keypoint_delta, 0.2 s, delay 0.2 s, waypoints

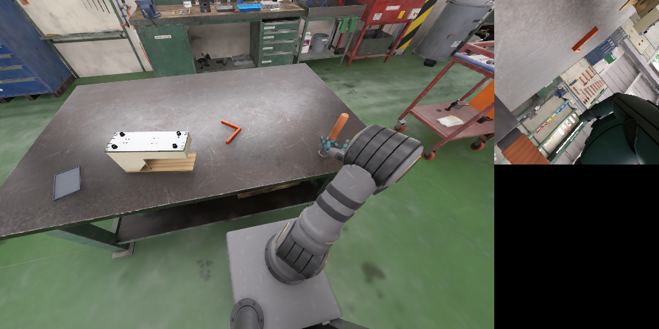R 353 478 476, 24 -1 97, -97 5 24, 60, tips 13 -10 103, 13 89 104, 5 36 62. Base. Camera 1390, 0 80 59, 100 0 0

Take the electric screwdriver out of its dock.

R508500495516508490509499501t501500500i500500500m500500500 B500499500
